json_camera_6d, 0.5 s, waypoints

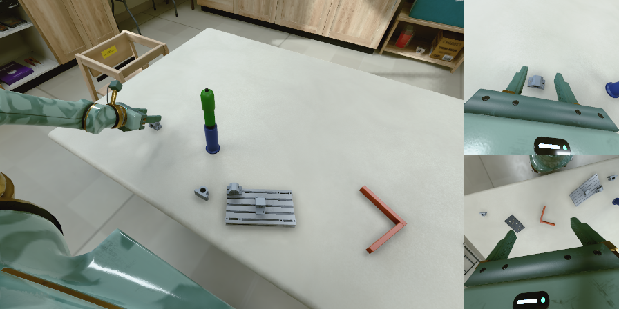R 307 3 151, 0 61 80, -87 -40 30, 110. L -275 -133 771, 42 -18 89, 85 41 -32, 54. Base. Camera 589, 0 -61 -79
{"right": {"position": [0.307, 0.003, 0.151], "rotation": [-0.499, 0.690, -0.525, -0.867, -0.396, 0.304], "gripper": 0.110}, "left": {"position": [-0.275, -0.133, 0.771], "rotation": [0.310, -0.894, -0.325, 0.852, 0.413, -0.322], "gripper": 0.054}, "base": [0.000, 0.000, 0.000]}

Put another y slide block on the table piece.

{"right": {"position": [0.307, 0.004, 0.151], "rotation": [-0.499, 0.690, -0.525, -0.867, -0.396, 0.304], "gripper": 0.110}, "left": {"position": [-0.278, -0.106, 0.806], "rotation": [0.315, -0.894, -0.318, 0.853, 0.414, -0.317], "gripper": 0.054}, "base": [0.000, 0.000, 0.000]}
